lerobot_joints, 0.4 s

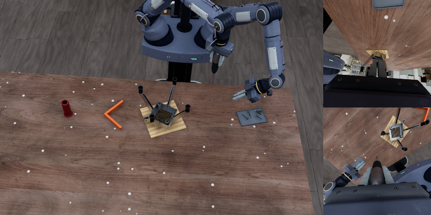R joints -56 53 -21 49 2 94 71, 448 142 433, 0 0 -100, -50 -87 0, 31. L joints 19 41 -17 91 37 70 42, 449 274 181, 0 -74 -67, 100 6 -7, 4. Torso joints 574. Base. Camera 1623 -54 1661, -59 -2 -81, -7 100 2
{"right_j1.pos": -56.2, "right_j2.pos": 52.5, "right_j3.pos": -21.5, "right_j4.pos": 48.8, "right_j5.pos": 1.9, "right_j6.pos": 94.0, "right_j7.pos": 70.6, "right_grip.pos": 28, "left_j1.pos": 19.4, "left_j2.pos": 41.5, "left_j3.pos": -17.3, "left_j4.pos": 91.4, "left_j5.pos": 36.9, "left_j6.pos": 70.2, "left_j7.pos": 41.6, "left_grip.pos": 3, "t1.pos": 574.2, "forward.pos": 0.0, "left.pos": 0.0, "turn_left.pos": 0.0}

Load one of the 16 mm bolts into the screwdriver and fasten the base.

{"right_j1.pos": -56.1, "right_j2.pos": 52.6, "right_j3.pos": -21.4, "right_j4.pos": 48.6, "right_j5.pos": 1.9, "right_j6.pos": 94.3, "right_j7.pos": 70.5, "right_grip.pos": 0, "left_j1.pos": 24.9, "left_j2.pos": 44.6, "left_j3.pos": -7.5, "left_j4.pos": 95.2, "left_j5.pos": 48.0, "left_j6.pos": 79.3, "left_j7.pos": 33.5, "left_grip.pos": 0, "t1.pos": 574.3, "forward.pos": 0.0, "left.pos": 0.3, "turn_left.pos": 0.0}
